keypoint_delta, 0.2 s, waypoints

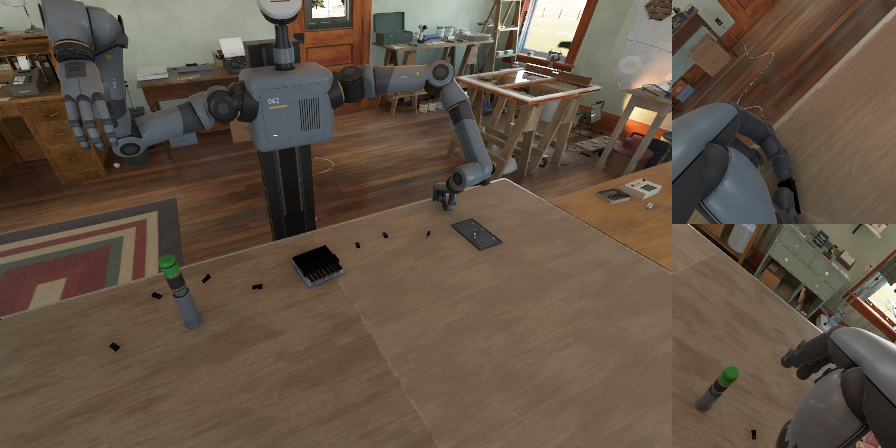R -483 254 673, 0 100 0, 38 0 -92, 96, tips 17 -13 122, 29 106 123, 6 107 125, -18 107 121. L 405 719 1054, -1 100 0, 25 0 -97, 0, tips 17 -33 108, 25 -55 109, 6 -45 64, -13 -42 57. Base. Camera 722, -1 60 80, 100 2 0

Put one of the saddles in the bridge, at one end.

R500500500t500500500i500500500m500500500r500500500 L500498500499499504501499496t501493497i500507496m500500500r500499500 B500500500
